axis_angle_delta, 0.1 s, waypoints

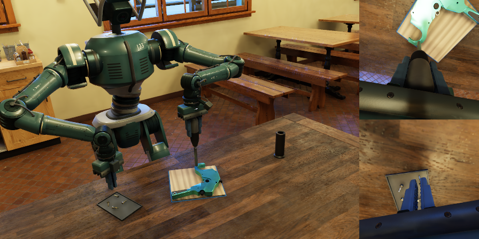R 346 -209 52, 0 0 -100, -41 91 0, 7. L 384 140 185, 0 0 -100, 0 -100 0, 36. Base. Camera 1383 -444 740, -81 43 -39, 49 87 -7

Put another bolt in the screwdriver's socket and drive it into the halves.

right position: 0.7 0.2 -1.5; rotation: 0.79 -0.32 0.52 0.7; gripper: 0.9
left position: 0.0 0.0 1.0; rotation: -0.96 0.29 -0.01 0.6; gripper: 0.0
base: 0.0 0.1 0.0
